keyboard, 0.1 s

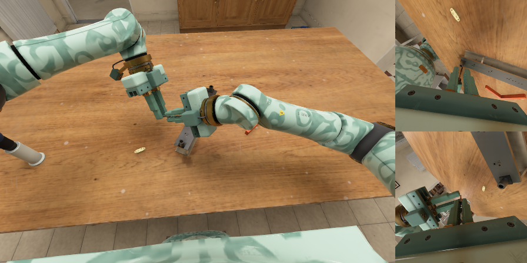R -73 361 282, -81 51 30, 29 78 -56, 6. L -105 371 301, 30 83 -48, 48 30 82, 13. Base. Camera 515, 0 84 54, 100 0 0

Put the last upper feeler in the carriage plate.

R> d6 r1 w4 k3 e2 l1 x6 L> a4 r1 w1 i1 e1
